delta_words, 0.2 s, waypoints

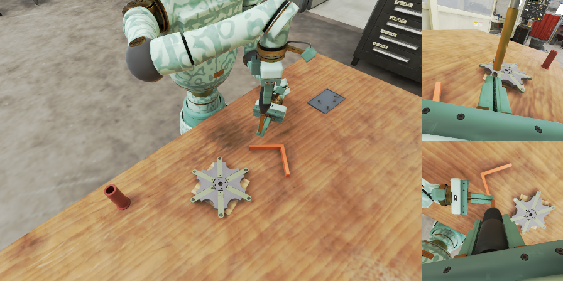R 127 418 484, 3 100 0, -10 0 -100, 35. L 132 602 498, -43 17 -89, -90 0 44, 3. Base. Camera 712, -6 79 62, 100 7 0

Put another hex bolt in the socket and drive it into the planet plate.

R up 1 close 10 L left 3 up 1 near 4 close 3
